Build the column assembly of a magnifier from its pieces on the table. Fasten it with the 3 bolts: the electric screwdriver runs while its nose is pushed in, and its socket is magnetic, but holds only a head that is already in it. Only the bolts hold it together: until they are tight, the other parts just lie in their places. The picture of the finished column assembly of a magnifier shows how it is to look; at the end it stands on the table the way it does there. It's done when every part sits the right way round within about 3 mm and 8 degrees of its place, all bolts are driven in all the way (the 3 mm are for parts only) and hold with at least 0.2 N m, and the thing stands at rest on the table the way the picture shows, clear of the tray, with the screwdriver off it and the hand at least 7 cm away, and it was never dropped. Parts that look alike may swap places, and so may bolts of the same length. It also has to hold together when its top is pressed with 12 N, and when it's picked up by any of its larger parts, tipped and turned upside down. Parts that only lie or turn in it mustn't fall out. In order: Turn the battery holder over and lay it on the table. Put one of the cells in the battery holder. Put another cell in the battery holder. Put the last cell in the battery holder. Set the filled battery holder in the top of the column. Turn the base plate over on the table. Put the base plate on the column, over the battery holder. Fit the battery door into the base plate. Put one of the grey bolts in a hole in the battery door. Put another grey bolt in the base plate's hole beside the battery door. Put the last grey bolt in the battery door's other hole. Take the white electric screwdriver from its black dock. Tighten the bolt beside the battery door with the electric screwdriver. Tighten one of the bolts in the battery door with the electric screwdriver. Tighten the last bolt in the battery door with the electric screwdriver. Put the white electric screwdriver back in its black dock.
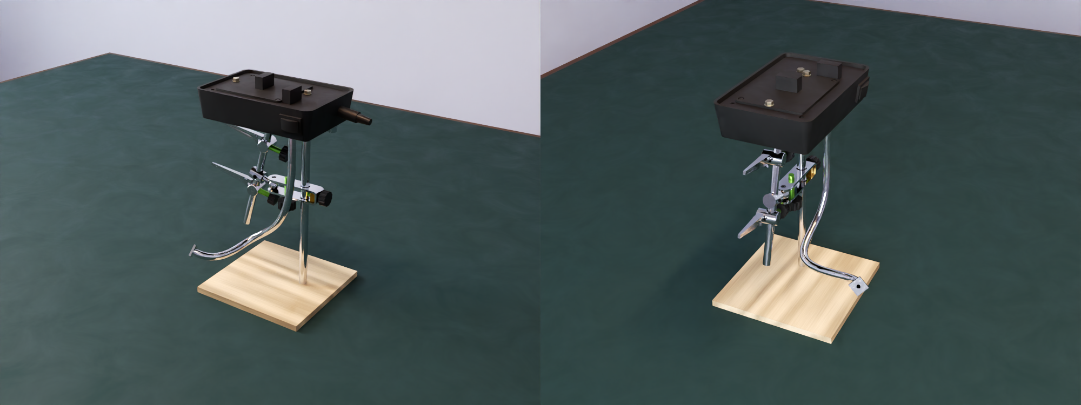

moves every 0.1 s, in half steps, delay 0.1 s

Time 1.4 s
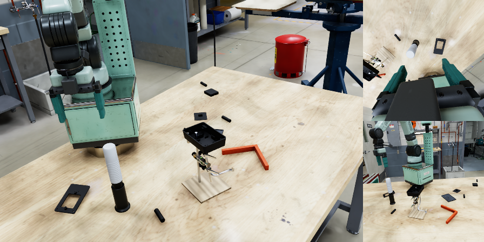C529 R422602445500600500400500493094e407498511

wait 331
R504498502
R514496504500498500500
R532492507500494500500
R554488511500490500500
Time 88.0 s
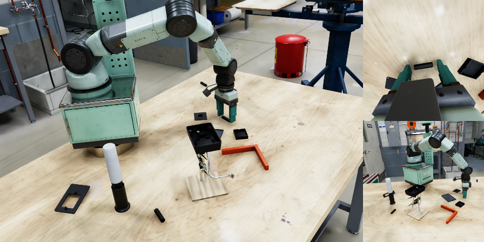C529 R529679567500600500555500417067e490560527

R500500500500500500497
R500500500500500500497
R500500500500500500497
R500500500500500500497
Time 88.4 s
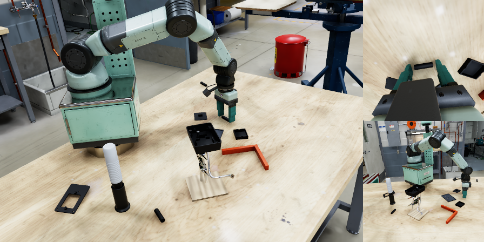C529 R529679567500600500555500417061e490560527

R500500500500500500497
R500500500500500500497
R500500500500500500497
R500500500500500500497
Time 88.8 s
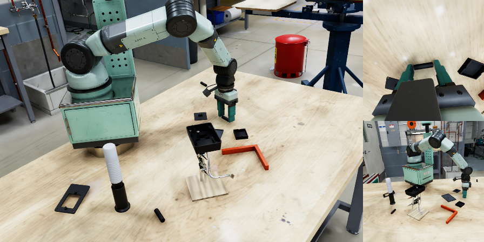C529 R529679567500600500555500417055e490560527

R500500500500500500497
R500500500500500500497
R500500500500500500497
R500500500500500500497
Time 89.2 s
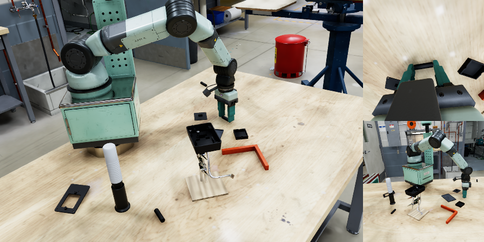C529 R529679567500600500555500417049e490560527

R500500500500500500497
hold
hold
hold
R500500500500500500497
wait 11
R500496500
R500492500
R500482498500502500500
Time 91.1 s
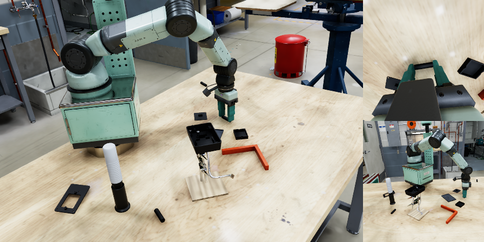C529 R529678567500600500555500417048e489560527

R500470494
R504462482500508500500e490474480
R507460464498518500500
R513464440498528498500
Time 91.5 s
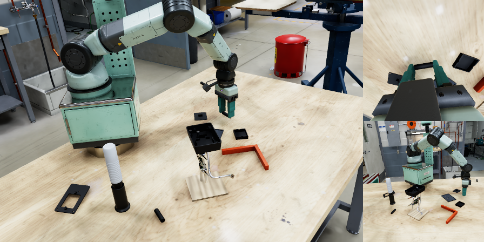C529 R529670563500600500549500413048e487554524

R517472418496538498500
R518488408496544500500
R520502404496546500500
R517516418496540500500e497514466
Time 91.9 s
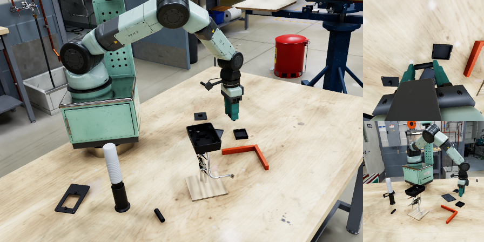C529 R533667544500600497521497402048e484550516

R513524436496530500500
R509526462498518500500
R504526482
R502520494500502498500
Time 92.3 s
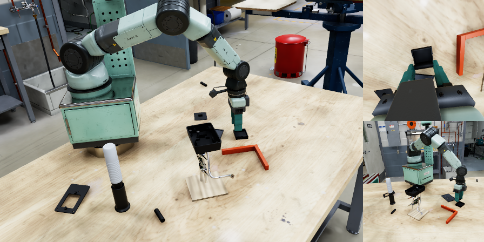C529 R535673535499600495505495400048e485555512

R500512498
R500506500
hold
hold
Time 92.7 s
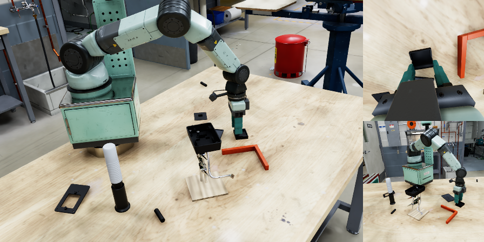C529 R536674534500600495505495400048e485556513

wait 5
R500502500
R500504502
R500506502
R500506502
R500506502
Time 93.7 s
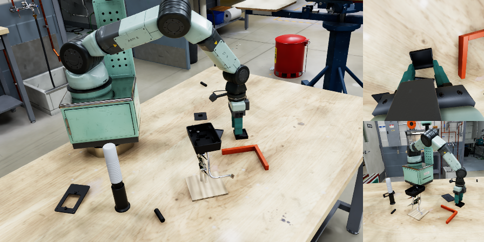C529 R535675535500600495505495400048e486557513

R500506502
R500508502
R500506500
R500504500
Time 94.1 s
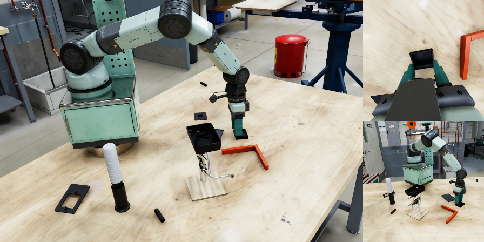C529 R535677535500600495505495400048e486558513

R500504500
hold
hold
hold
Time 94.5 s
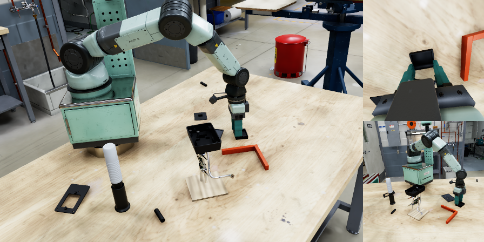C529 R535677535500600495505495400048e486558513

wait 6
R500502500504502500500
R500502500506502500500
R500502498506500500507
R500502498506500500500
hold
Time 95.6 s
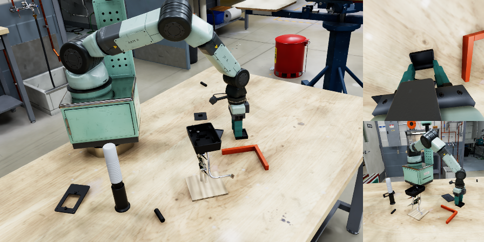C529 R535678535500600499504499400055e486559510

hold
hold
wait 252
R500494500
R500488500
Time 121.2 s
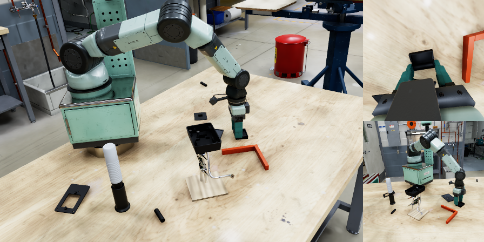C529 R535677535500600500504500400055e486559510

R500478500
R498468502
R498460510500502502500
R496456522500504504503
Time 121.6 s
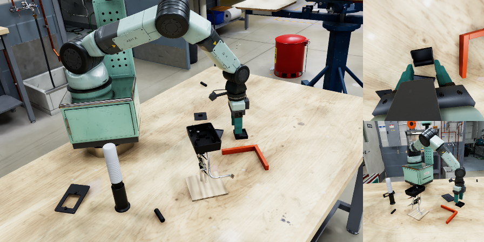C529 R535671536500600500503500400055e484554510

R491458544500510508500
R485462564500516512497
R481464584502520514497
R480466596504524514500e509496544
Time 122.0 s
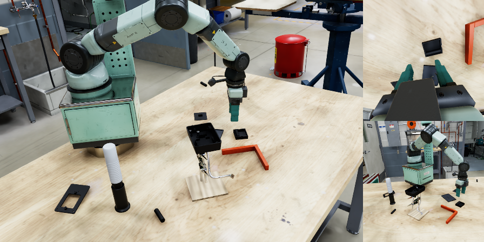C529 R532662549492600501493501400054e484549517

R478472600504524516497
R476474604504526516500
R476478606504526516500
R478484602506524516500
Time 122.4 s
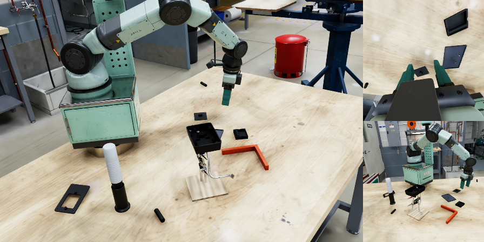C529 R527656571482598507473502404051e486550528

R476488604508524516497
R478490596508524514500e509520536
R487494564504516508496e510524510
R496500520e510526480
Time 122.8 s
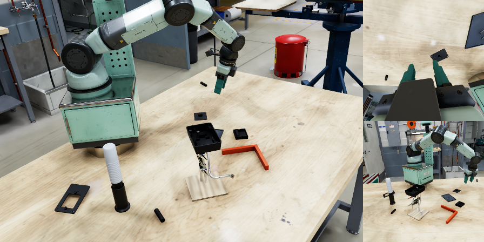C529 R523654590474595515458503409044e488554535

R500500500e507526468
R498500500502500500500e507528468
R495500532504508504500e508528492
R485500576506518510500
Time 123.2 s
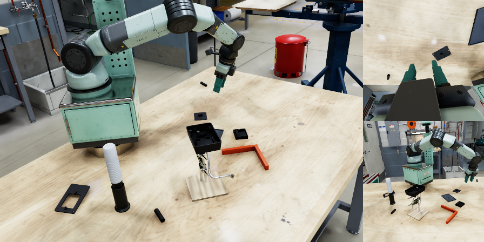C529 R523654593474595517456503410044e490560530

R478500604510524514503
R478502608510526514500
R478508608510526512500e507534548
R480512610512526510497
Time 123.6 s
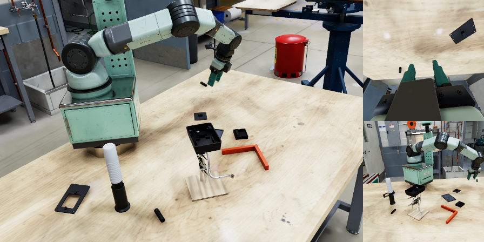C529 R518655616468591528439504421047e491566541

R482516606514526510500
R482518608514526510500
R482522608514526510496
R484526604514526508500
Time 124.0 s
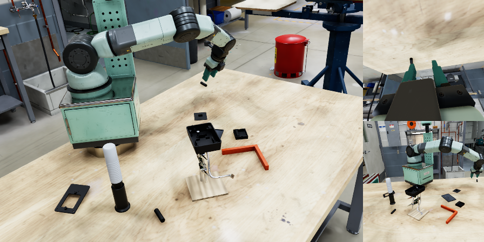C529 R514659640468585543425505434042e491574553

R484528602514526508500
R484530598514524508500e491550548
R487532582512520506500
R489536564510516502500
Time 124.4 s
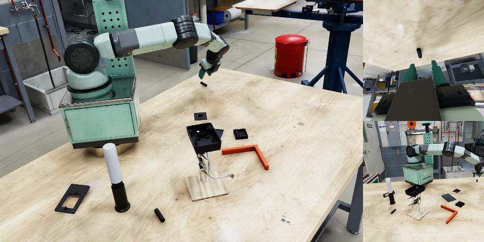C529 R510666660472578556414506449042e489584564

R495532538506510500500
R498528516502506500500
R500520504
R500512502
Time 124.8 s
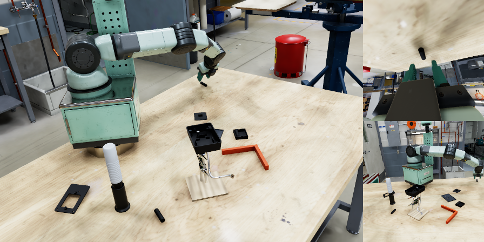C529 R509671665475577559412507453042e488589568

R500506500
hold
hold
hold
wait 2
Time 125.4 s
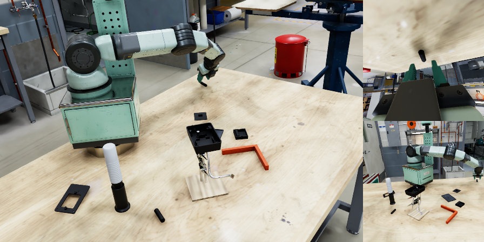C529 R509672665475577559412507453042e488590568

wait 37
R500500500500500500503
R500502502
R498506502500500500496
R498512504e500518500
R498518504500500500496
R500520504500500500496
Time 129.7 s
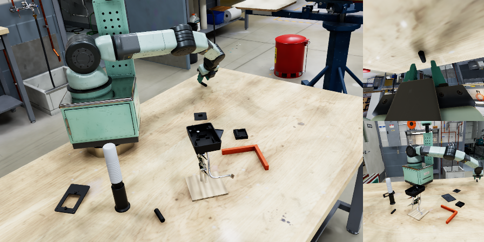C529 R509674666475577559412507453038e488593568

R498520504e496526502
R498516502502500500496
R500510500502500500496
R502504500
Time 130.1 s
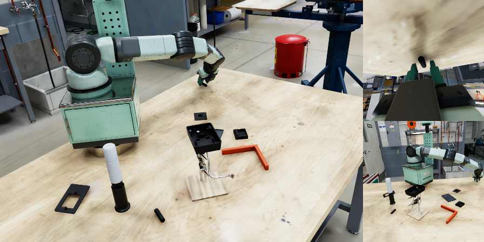C529 R509678667475576560412507453035e487597568

R500502500500500500496
hold
R500500500500500500496
R500500500500500500496
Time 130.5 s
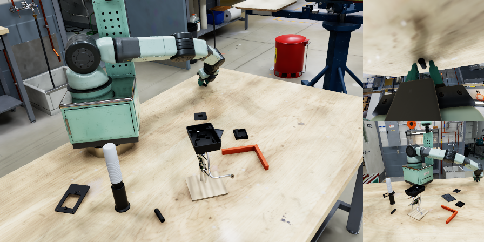C529 R509678667475576560412507453032e487597568

R500500500500500500496
R500500500498500500496
hold
hold
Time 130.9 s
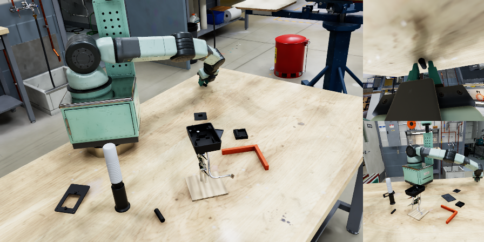C529 R509678667475577559412507453026e487597569

hold
hold
R500500500500500500496
hold
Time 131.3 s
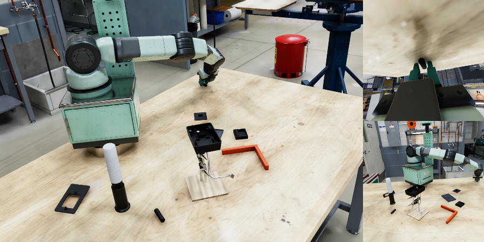C529 R509678667475577559412507453018e487597569

R500500500500500500496
hold
R500500500500500500496
hold
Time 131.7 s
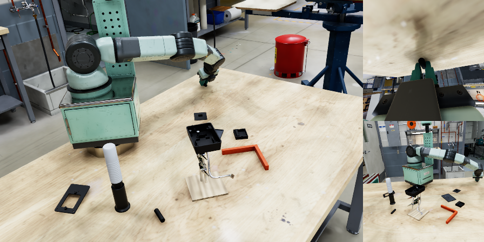C529 R509678667475577559412507453014e487597569

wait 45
R500498500
R500496500
R500490500
R500482498
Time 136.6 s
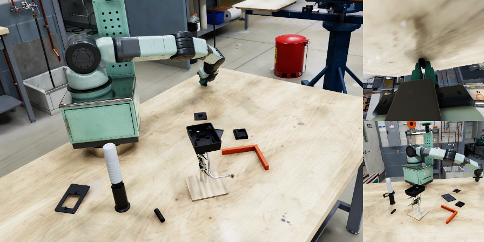C529 R509677667475577559412507453014e487596568

R504474492500498500500
R510468480500496500500
R517464464500494502500
R527466446500490502500e515488456
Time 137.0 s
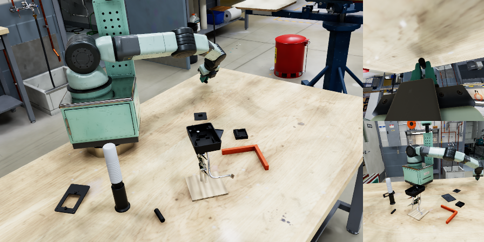C529 R511671662473577558413507451014e489591564

R531472429498488502500
R535476417498486504500
R532480413498486504500
R530488411498486502500
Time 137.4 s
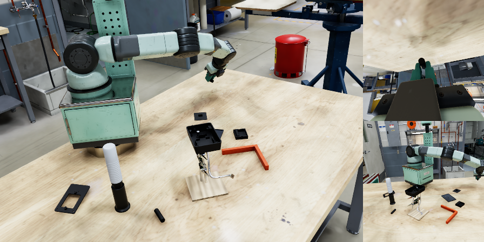C529 R518665645466577555418505443014e492589553

R526496410498484502500
R524502406498484502500e505510452
R518508410498486504500
R516518406498486504500
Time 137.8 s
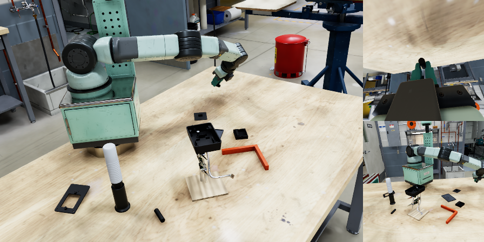C529 R523665625459577550425503434014e493590542

R514524410498484502500
R510530414496486502500
R507534426496488502500
R503534444498490502500
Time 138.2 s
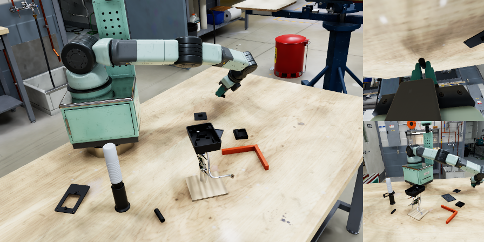C529 R526672607453577544432500427014e493594536

R503530462
R502522484498496500500
R500516494
R500510500e498512498
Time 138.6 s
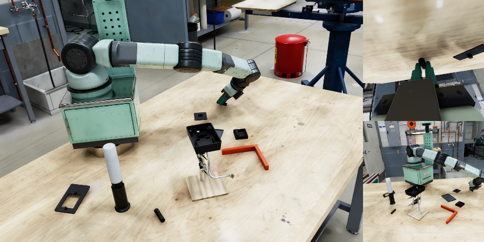C529 R526677602451577541435499424014e493597536

R500506500
hold
hold
hold
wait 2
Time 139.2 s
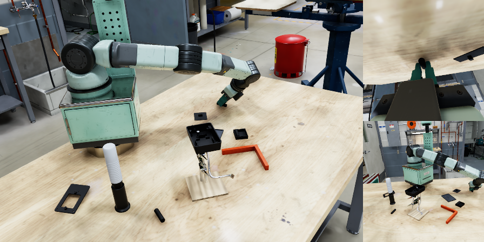C529 R526677602451577541434499424014e493599535

hold
hold
R500502500
R500504500
R500506500502500500515
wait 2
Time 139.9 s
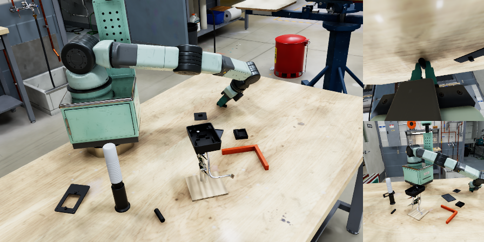C529 R526678602451577542434500425014e493600535

hold
hold
hold
hold
hold
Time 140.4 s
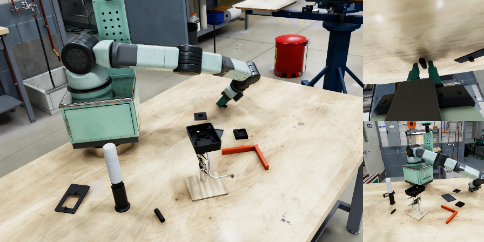C529 R526678602451577542434500425029e493600535

hold
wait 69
R500496500
R500490500
R500480500
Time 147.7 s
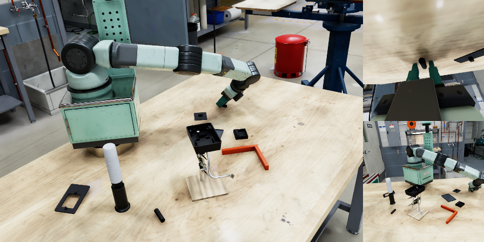C529 R526678602451577542434500425029e493599535

R502472500
R502466498498496498500
R498466498496490496511
R498472498494480492500
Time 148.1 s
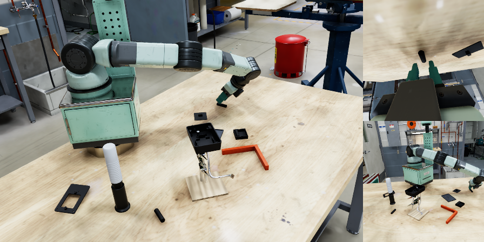C529 R526671602451578540436500423029e493593534

R496480498492468488522
R494490496492458484500
R496496496492454482512
R498498496492452480500
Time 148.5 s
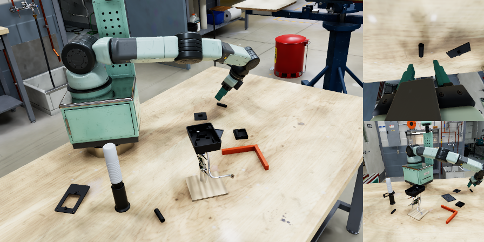C529 R525668601451584523458501409057e494588541

R498498498494450480512
R498498498496450480500e498478518
R500498498498452478500
R502498498500452478500
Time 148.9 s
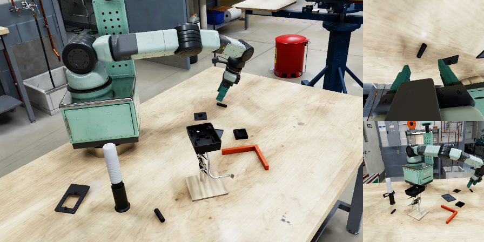C529 R525667600460592503494501400074e493583546

R500498500502452478500
R500498502504452478500
R502498502506452478505
R502500504508452480500e500476484
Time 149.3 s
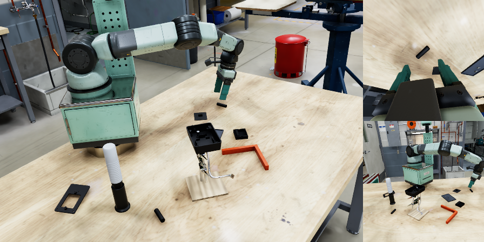C529 R525667600477597493530501405074e493575545

R500500504510452482500
R500500504510452482500
R500500506512456484500
R500508504510462488500
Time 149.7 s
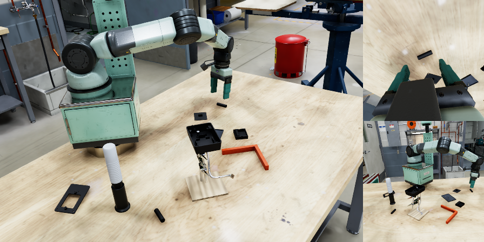C529 R525667601493600495562500422079e492571541

R500514504508472492500
R500522504506484494503
R500524502504494498500
R500520500e502518496
